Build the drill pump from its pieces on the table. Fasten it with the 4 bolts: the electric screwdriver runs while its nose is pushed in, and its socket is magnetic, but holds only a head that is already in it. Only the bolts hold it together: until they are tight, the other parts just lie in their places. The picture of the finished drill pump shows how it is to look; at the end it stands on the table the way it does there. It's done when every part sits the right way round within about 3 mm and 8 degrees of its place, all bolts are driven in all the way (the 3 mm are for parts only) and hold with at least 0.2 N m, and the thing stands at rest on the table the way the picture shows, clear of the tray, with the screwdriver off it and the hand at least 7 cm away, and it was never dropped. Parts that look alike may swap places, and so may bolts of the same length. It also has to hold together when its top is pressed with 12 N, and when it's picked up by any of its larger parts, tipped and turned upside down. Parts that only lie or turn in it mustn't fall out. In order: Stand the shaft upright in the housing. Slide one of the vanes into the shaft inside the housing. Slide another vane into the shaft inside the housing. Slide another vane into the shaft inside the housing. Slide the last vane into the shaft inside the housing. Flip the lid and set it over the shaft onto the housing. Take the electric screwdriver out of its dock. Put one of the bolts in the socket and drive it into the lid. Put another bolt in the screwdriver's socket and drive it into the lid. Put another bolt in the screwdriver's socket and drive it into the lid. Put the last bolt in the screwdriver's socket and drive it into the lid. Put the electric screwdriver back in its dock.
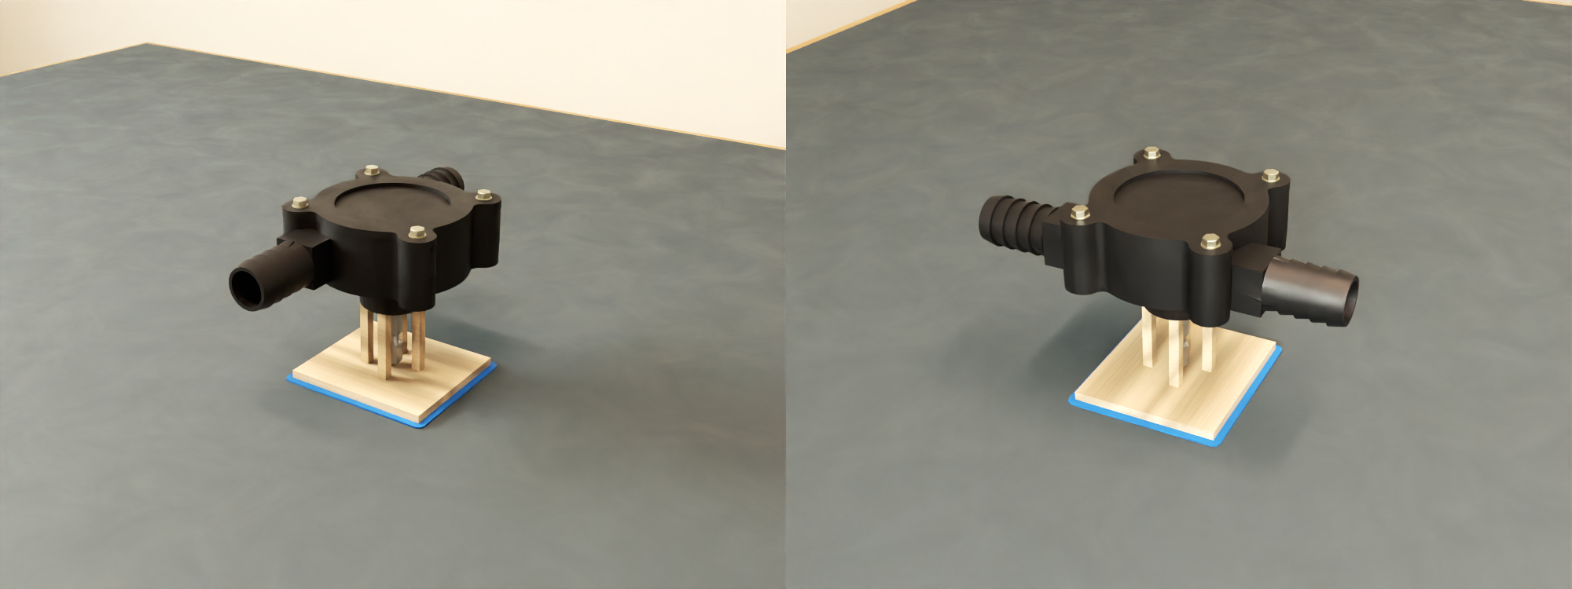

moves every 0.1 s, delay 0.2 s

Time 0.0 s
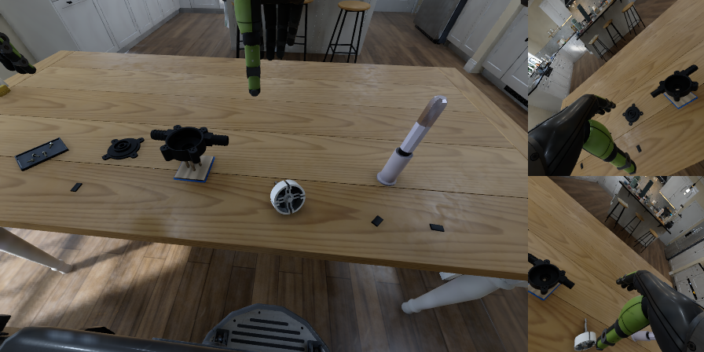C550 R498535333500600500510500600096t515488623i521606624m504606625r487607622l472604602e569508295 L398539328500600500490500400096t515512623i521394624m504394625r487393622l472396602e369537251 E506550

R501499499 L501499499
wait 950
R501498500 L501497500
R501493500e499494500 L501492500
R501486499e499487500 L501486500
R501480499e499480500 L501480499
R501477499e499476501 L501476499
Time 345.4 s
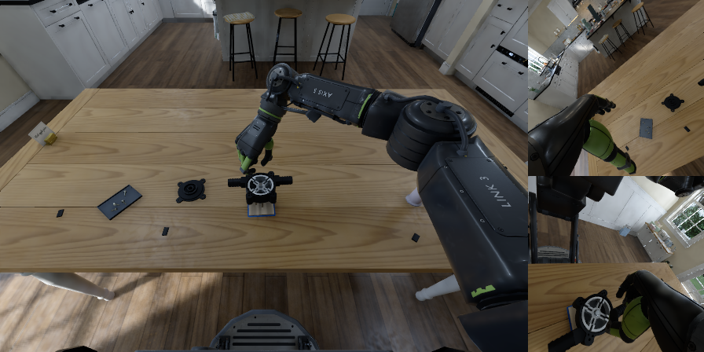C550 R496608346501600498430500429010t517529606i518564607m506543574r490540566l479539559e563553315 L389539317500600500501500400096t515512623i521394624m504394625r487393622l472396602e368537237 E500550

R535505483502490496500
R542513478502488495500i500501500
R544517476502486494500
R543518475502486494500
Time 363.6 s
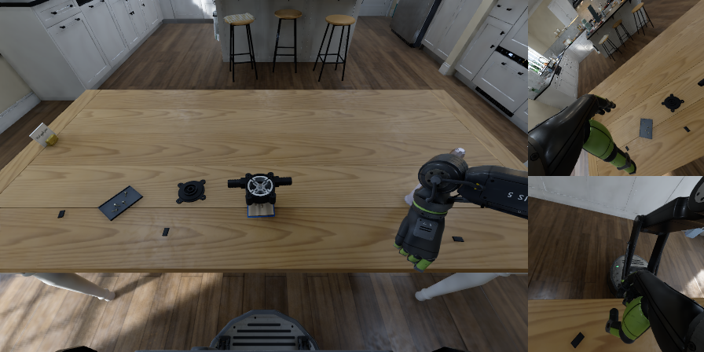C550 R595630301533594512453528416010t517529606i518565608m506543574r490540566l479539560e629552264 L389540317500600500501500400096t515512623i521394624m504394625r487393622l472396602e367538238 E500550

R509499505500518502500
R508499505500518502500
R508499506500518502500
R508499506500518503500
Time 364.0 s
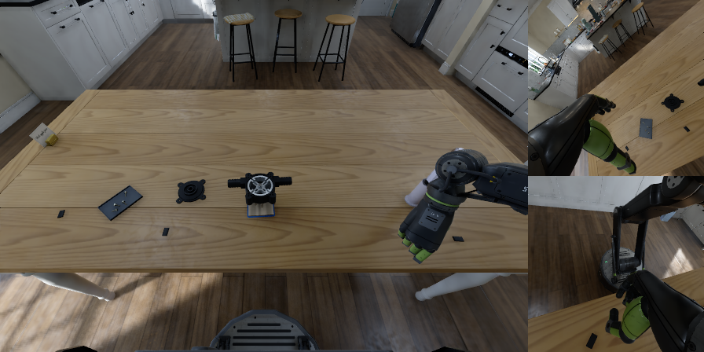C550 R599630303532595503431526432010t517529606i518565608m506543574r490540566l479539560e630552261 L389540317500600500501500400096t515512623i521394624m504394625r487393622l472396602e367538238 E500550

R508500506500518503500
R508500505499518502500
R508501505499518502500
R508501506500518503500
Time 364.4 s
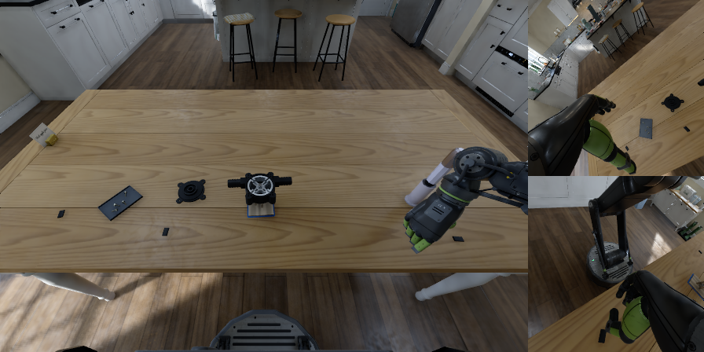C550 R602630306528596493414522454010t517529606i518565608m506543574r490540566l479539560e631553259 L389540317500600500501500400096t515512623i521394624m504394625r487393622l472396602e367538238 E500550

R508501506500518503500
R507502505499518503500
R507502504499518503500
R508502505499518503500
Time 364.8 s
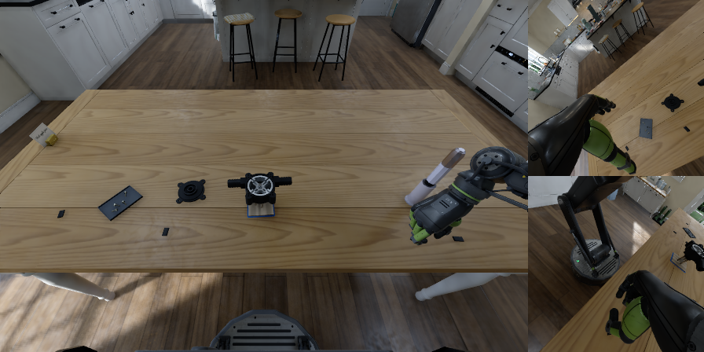C550 R605631308521597485404518479010t517529606i518565608m506543574r490540566l479539560e632554257 L389540317500600500501500400096t515512623i521394624m504394625r487393622l472396602e367538238 E500550

R507502506499518503500
R507503507499518503500
R507504507499518503500
R507504506499518503500
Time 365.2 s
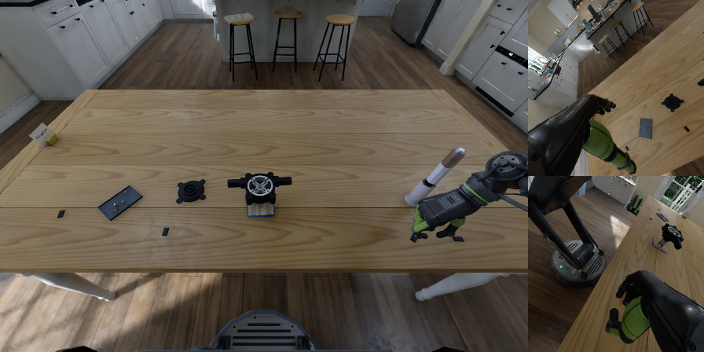C550 R608632311511597479401513506010t517529606i518565608m506543574r490540566l479539560e632554255 L389540317500600500501500400096t515512623i521394624m504394625r487393622l472396602e367538238 E500550

R507504506499518504500
R506505507499518504500
R506506508499518504500
R507507508499517504500
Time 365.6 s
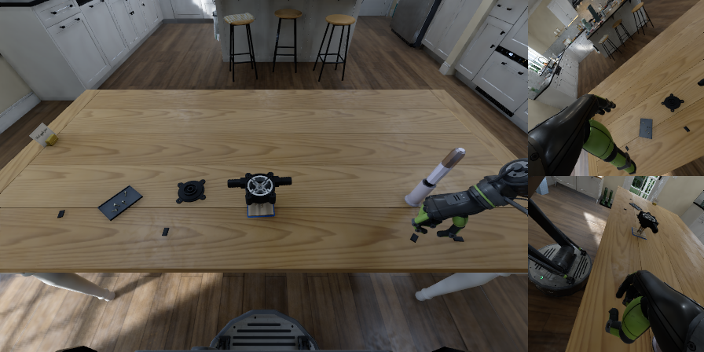C550 R610635314499597475406508533010t517529606i518565608m506543574r490540566l479539560e632555254 L389540317500600500501500400096t515512623i521394624m504394625r487393622l472396602e367538238 E500550

R507508508498517505500
R506508509498517505500
R505509509498516504500
R504508507498514504500
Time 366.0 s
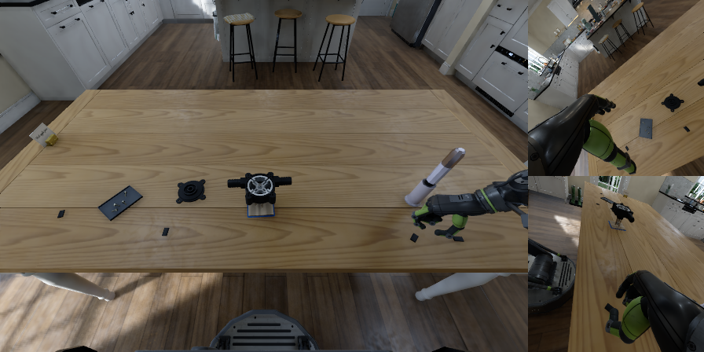C550 R612638317486596474417503556010t517529606i518565608m506543574r490540566l479539560e632557255 L389539317500600500501500400096t515512623i521394624m504394625r487393622l472396602e367538238 E500550

R502507505499510503500
R501505503500506502500
R500502501500503501500
hold
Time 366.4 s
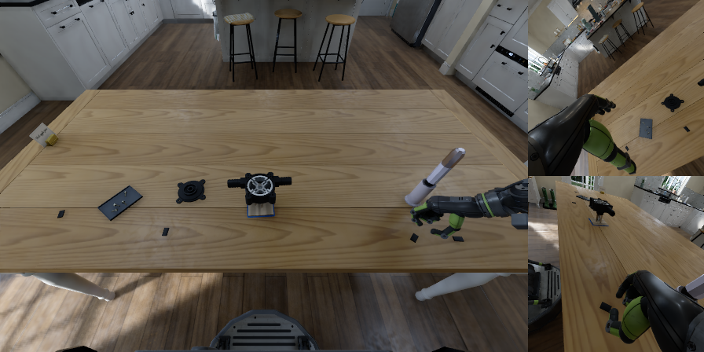C550 R613642320477594475427500568010t517529606i518565608m506543574r490540566l479539560e632558256 L389540317500600500501500400096t515512623i521394624m504394625r487393622l472396602e367538238 E500550

hold
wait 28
R500500499
R499506499
R497513498
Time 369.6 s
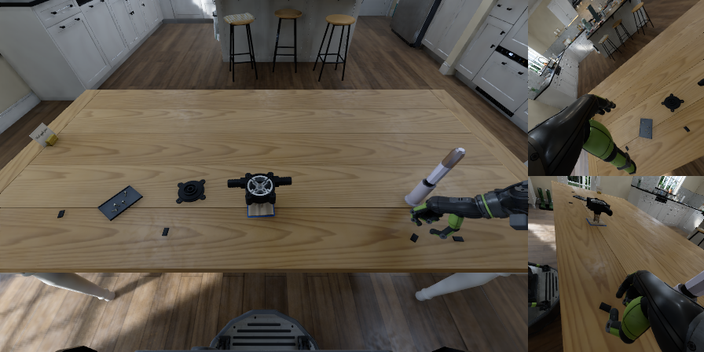C550 R613642320477594475428500569010t517529606i518565608m506543574r490540566l479539560e632558256 L389540317500600500501500400096t515512623i521394624m504394625r487393622l472396602e367538238 E500550

R496517497
R496518497
R497514498
R499510499
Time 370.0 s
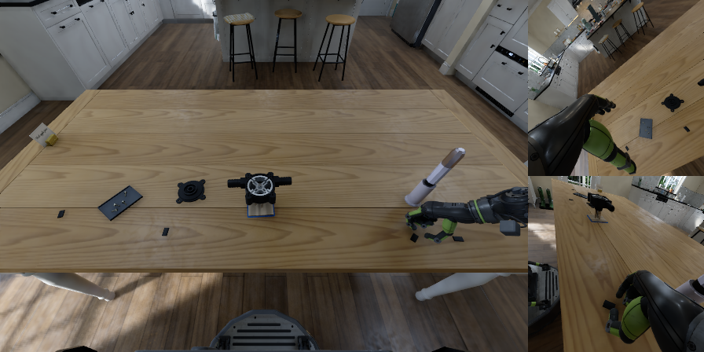C550 R612649319477594475428500569010t517529606i518565608m506543574r490540566l479539560e631561258 L389540317500600500501500400096t515512623i521394624m504394625r487393622l472396602e367538238 E500550

R500505499
hold
hold
hold
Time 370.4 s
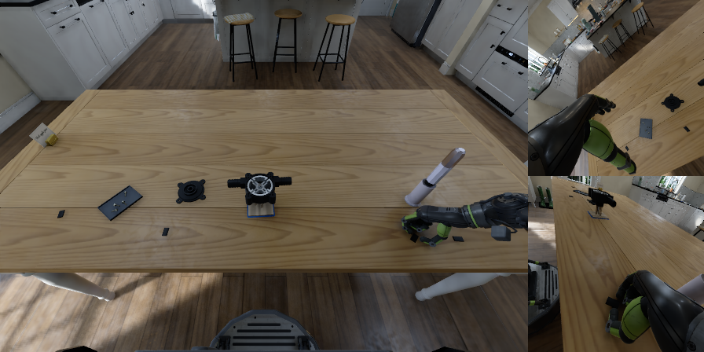C550 R611652319477594475428500569010t517529606i518565608m506543574r490540566l479539560e630562259 L389540317500600500501500400096t515512623i521394624m504394625r487393622l472396602e367538238 E500550

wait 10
R500500500
R500501500
R500502499
R500503499
hold
Rt500503500i500497500
Rt500502500i500498500r500500499l500500499
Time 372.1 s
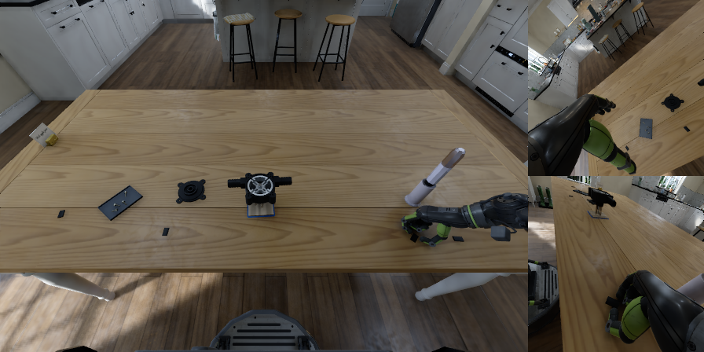C550 R612652319477594475428500569010t518529606i518565607m506543574r490540566l479539560e631562260 L389540317500600500501500400096t515512623i521394624m504394625r487393622l472396602e367538238 E500550

R500502499499501500500t500505499i500496499m500500497r500500497l500500497
Ri501496498l501500497
R500502499t500504499m500500497r500500497
R500502499m500500497r500500497l501501497
Rt500502500i500498500m500500497
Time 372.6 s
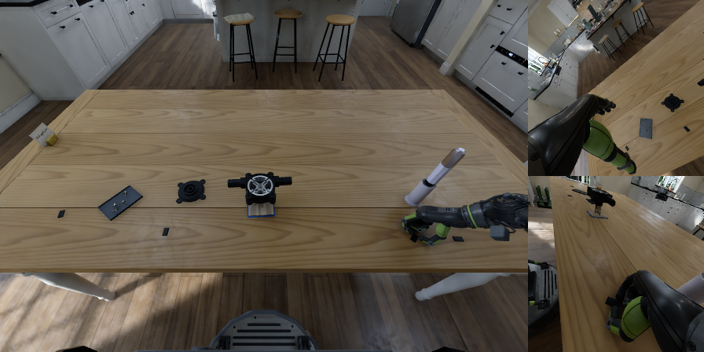C550 R612652319477594475428501570004t518533605i518561606m506543571r491540563l479539557e630562259 L389540317500600500501500400096t515512623i521394624m504394625r487393622l472396602e367538238 E500550

Rt500502500m500500497r500500497l500500498
Rt500503500i500498500m500500497r499500497l500500498
R499502499i500497500m500500497l500500498
Rm500500497r500501497l500501498
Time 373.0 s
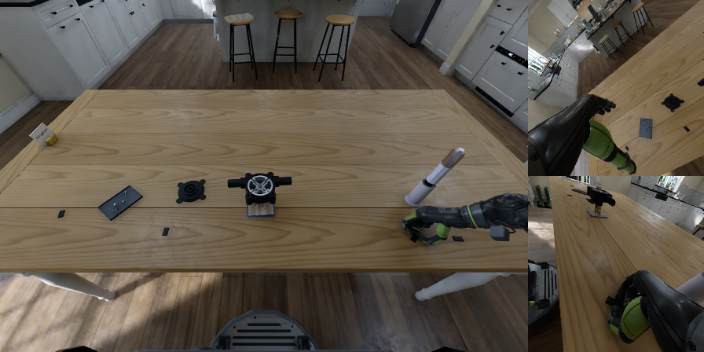C550 R612652319477594475428501570003t518534605i518560606m506543567r490540559l479540554e630562260 L389540317500600500501500400096t515512623i521394624m504394625r487393622l472396602e367538238 E500550

Rt500504499m500500497r500501498l500501498
Rm500501498
Rr500501499l500501499
Rm500501499
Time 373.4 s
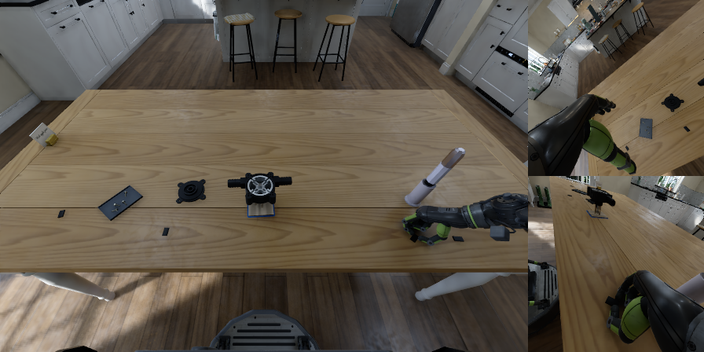C550 R612652319477594475428501570003t518534605i518560607m506544563r490541557l479541552e630562259 L389540317500600500501500400096t515512623i521394624m504394625r487393622l472396602e367538238 E500550

Ri501497499r500502499e500512493
hold
R500503499
R500503499
Rt499504499
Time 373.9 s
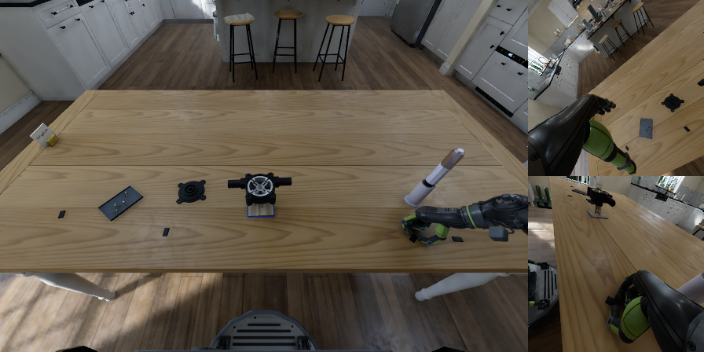C550 R612653319476594475428500570003t519534605i519560607m506545563r490543556l478542551e630566257 L389540317500600500501500400096t515512623i521394624m504394625r487393622l472396602e367539238 E500550

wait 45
Ri500496499
hold
hold
Rt500504499
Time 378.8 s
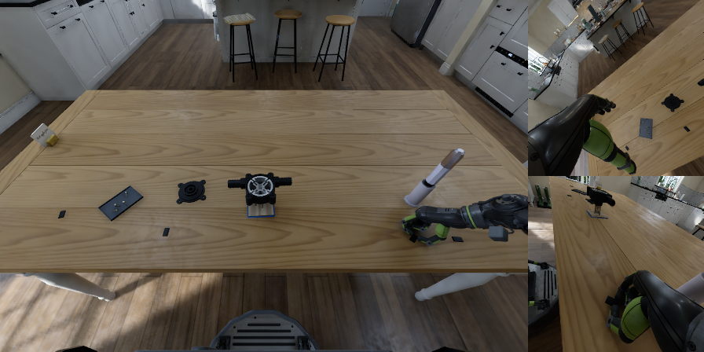C550 R612653319477594475428501570003t518534605i519560607m506545563r490543556l478542551e631565258 L389540317500600500501500400096t515512623i521394624m504394625r487393622l472396602e367539238 E500550

hold
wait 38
R500502499
R500495499500499500500
R500488500501499500500
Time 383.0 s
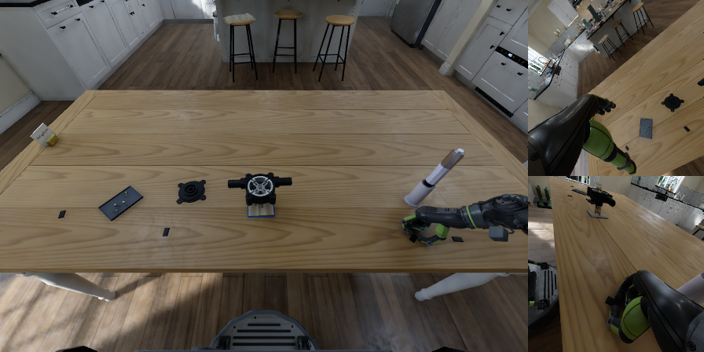C550 R612653319477594475428501570003t518534606i518559607m506545563r490543556l478542551e631565257 L389540317500600500501500400096t515512623i521394624m504394625r487393622l472396602e367539238 E500550

R497483502505497500500i501496498
R492482503509494501500
R485482504512492502500t500505498
R478482506514491502500
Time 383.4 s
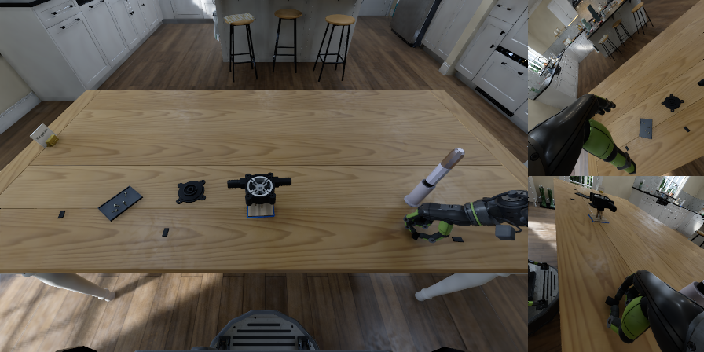C550 R610647320477595481425495566003t518534606i519559607m506545563r490543556l478542551e632563254 L389540317500600500501500400096t515512623i521394624m504394625r487393622l472396602e367539238 E500550

R474481508515490502500
R473481508515490502500
R472482508515490502500
R471483508515489501500
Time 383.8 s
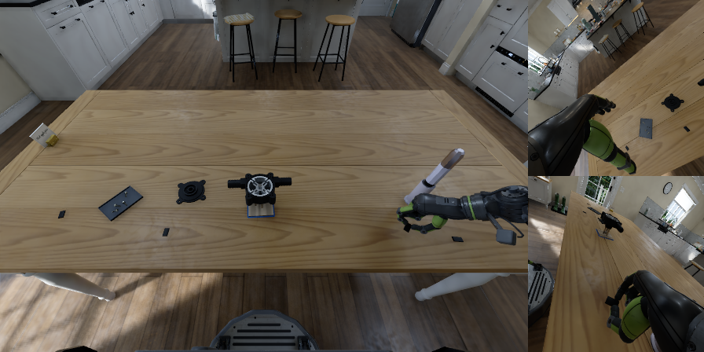C550 R599639324476597498416480551003t518534606i519559607m506545563r490543556l478542551e633560251 L389540317500600500501500400096t515512623i521394624m504394625r487393622l472396602e367539238 E500550

R470482509516489501500
R470482508515489502500
R469483508514489502500
R468483509514489502500
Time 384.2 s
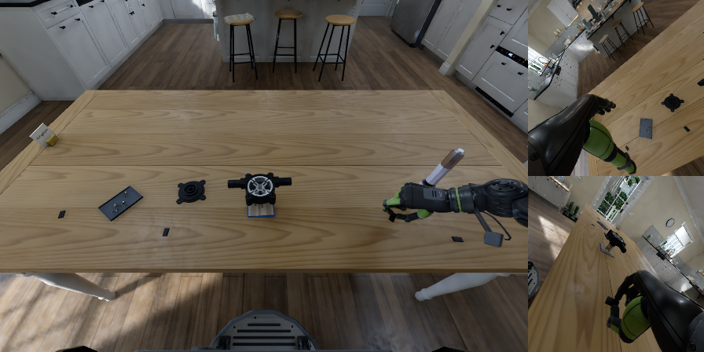C550 R586632328473595517410469531003t518534606i519559607m506545563r490543556l478542551e633560251 L389540317500600500501500400096t515512623i521394624m504394625r487393622l472396602e367539238 E500550

R468481508515489502500
R467481506515489502500
R466481506515489501500
R466481506514489501500
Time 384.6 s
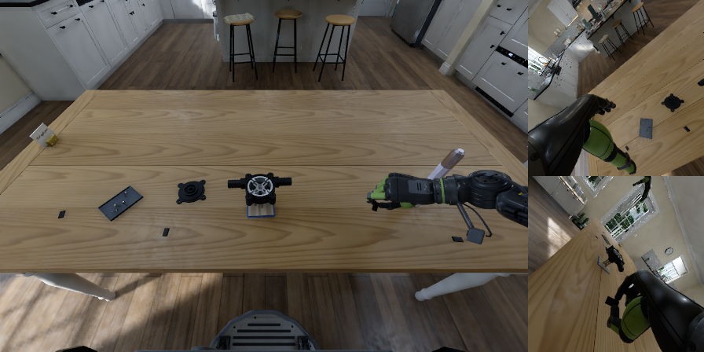C550 R572624332467589532408463507003t518534606i519559607m506545563r490543556l478542551e632561253 L389540317500600500501500400096t515512623i521394624m504394625r487393622l472396602e367539238 E500550

R465481507515489502500
R464483507515489502500
R463483508515489501500e494504519
R463483509515489501500
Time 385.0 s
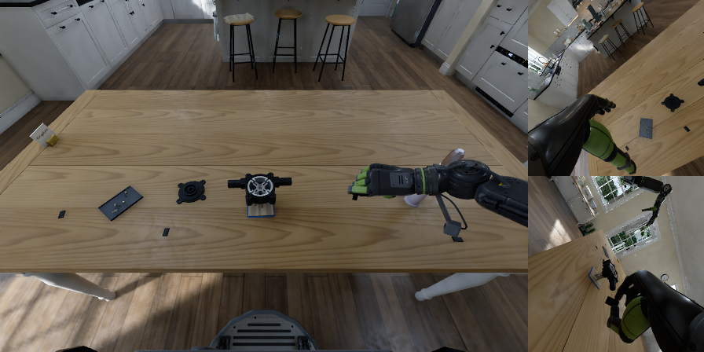C550 R556616336458579544409462483003t518534606i519559607m506545563r490543556l478542551e631564258 L389540317500600500501500400096t515512623i521394624m504394625r487393622l472396602e367539238 E500550

R461483508515489501500
R459485508515490501500
R458487509515490501500
R458488509515490501500
